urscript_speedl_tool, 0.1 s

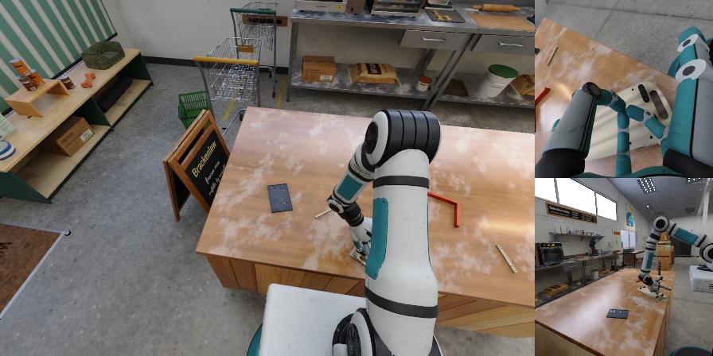R 408 832 327, 63 65 -43, -53 76 37, 5, tips 0 -9 131, 103 -34 137, 7 9 132, -7 8 132, -103 -33 137. Base. Camera 900, 0 78 62, 100 0 0

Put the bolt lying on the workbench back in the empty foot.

speedl(in_tool([0.079, -0.016, 0.054, 0.00, 0.00, 0.00]), a=5)
rq_move(249)
set_thumb([0.000, 0.000, 0.000])
set_index([0.000, 0.000, 0.000])
set_middle([0.000, 0.000, 0.000])
set_ring([0.000, 0.000, 0.000])
set_little([0.000, 0.000, 0.000])
set_base([0.000, 0.000, 0.00])
